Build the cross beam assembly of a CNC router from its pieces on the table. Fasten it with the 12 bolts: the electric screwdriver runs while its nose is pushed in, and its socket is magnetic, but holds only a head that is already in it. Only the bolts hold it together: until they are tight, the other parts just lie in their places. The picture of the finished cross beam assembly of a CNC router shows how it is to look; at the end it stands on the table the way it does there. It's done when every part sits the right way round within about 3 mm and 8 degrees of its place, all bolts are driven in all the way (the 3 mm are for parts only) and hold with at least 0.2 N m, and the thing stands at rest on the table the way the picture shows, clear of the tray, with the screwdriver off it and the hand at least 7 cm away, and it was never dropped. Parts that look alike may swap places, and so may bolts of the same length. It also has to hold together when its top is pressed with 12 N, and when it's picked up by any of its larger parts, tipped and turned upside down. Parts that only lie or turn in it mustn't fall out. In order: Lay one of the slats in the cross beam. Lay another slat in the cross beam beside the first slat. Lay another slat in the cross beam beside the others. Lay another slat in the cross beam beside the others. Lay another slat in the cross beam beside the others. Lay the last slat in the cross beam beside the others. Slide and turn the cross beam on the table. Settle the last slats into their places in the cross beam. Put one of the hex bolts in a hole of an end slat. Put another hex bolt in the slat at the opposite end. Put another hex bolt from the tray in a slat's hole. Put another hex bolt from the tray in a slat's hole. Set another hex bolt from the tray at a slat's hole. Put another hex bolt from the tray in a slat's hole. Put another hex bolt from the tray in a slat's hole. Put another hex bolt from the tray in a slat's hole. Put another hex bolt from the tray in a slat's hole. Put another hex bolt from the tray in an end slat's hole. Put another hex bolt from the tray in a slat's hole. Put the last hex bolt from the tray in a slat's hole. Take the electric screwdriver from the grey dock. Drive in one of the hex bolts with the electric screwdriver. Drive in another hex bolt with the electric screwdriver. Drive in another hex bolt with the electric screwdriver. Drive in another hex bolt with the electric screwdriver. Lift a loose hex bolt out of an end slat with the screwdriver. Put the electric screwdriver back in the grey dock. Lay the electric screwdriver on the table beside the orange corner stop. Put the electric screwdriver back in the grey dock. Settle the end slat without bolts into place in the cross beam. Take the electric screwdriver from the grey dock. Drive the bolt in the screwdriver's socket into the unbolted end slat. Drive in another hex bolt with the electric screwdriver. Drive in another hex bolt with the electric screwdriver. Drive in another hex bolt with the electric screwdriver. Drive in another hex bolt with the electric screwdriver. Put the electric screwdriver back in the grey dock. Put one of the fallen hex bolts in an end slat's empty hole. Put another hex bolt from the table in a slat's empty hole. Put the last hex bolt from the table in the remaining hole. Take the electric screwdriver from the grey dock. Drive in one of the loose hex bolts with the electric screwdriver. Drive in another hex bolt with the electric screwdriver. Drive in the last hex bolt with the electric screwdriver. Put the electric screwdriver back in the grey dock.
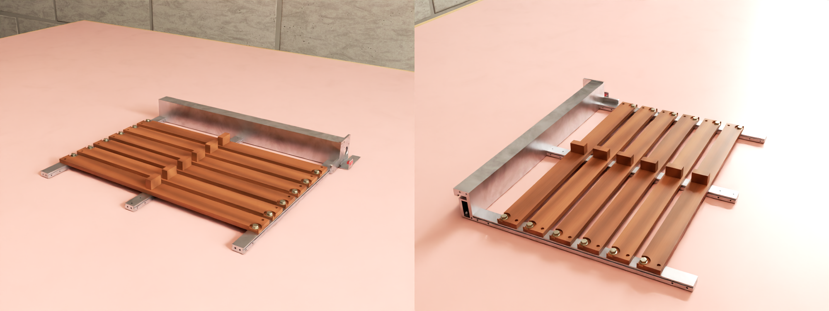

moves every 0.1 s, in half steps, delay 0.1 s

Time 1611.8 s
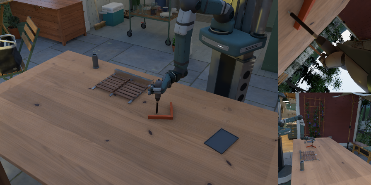C534 R507674525401502489511503401000t535564603i520538567m505536569e561579564

R500500500
hold
hold
hold
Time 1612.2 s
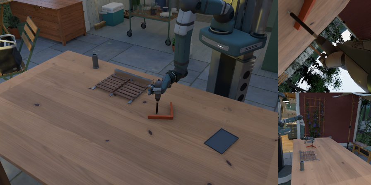C534 R507674525401502489511503401000t535564603i520538567m505536569e561580564

Ri500507491
hold
R501500502
hold
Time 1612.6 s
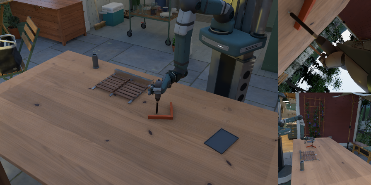C534 R507674525401502489511503401000t535564603i520538567m505536569e561580564

hold
R500500500
hold
hold
